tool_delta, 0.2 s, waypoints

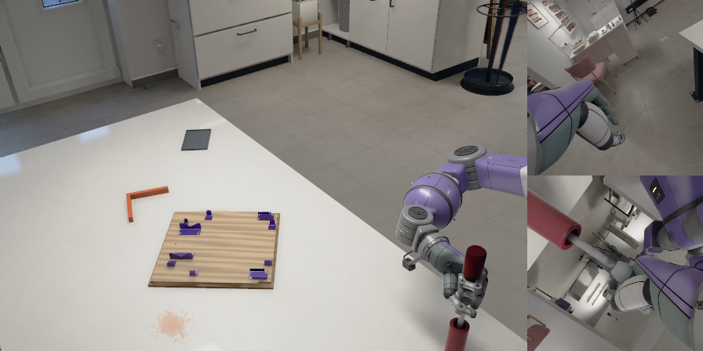R 325 768 695, -28 5 -96, 96 5 -28, 0, tips 35 64 102, 21 41 64, 5 40 64, -10 38 58. L 539 664 214, 0 100 0, 69 0 73, 5, tips 15 -32 124, 15 -62 125, 7 -44 74, -10 -41 66. Base. Camera 983, -3 55 84, 100 6 0

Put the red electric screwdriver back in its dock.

R533502502500501500500t500500500i501507495m500506497r500502497 L500500500t500501500m500500500r500500500
